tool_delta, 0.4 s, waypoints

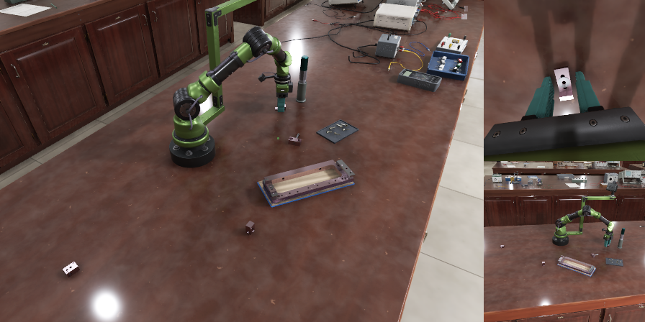R 156 799 1355, 0 100 0, 4 0 100, 36. Camera 1572, -1 63 77, 100 2 0

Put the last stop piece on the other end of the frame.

R500500501500500500464
